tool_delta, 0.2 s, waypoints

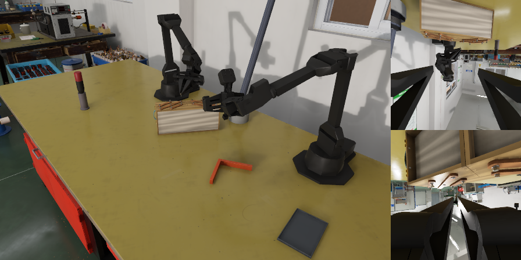R -59 494 1191, -34 38 -86, 93 -1 -37, 6. L 66 426 955, -39 28 88, -91 -2 -41, 66. Camera 664, 0 50 86, 100 -1 0

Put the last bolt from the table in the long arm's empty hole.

R501500500500500500497 L500500500
